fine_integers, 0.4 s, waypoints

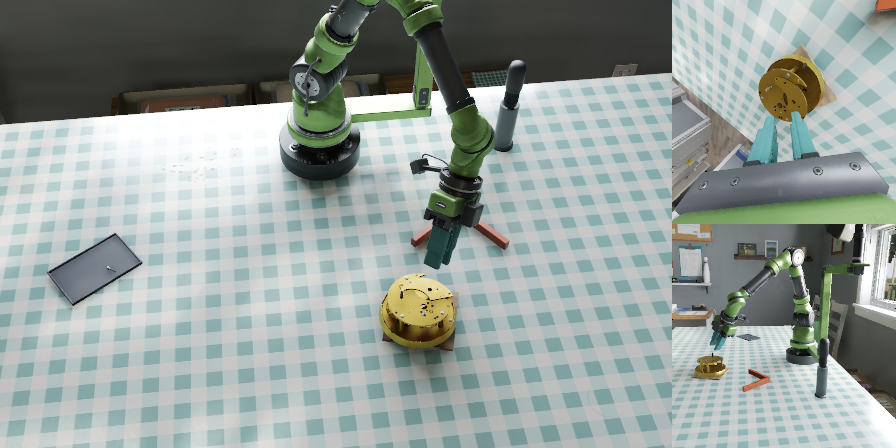R 411 161 895, 41 -26 -87, -60 65 -47, 22. Camera 1229 -98 1974, -64 7 -76, 11 99 0
41104,16088,89546,-10571,25815,-5903,2227

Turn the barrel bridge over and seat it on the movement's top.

40101,16679,88313,-10360,22295,-10414,2227
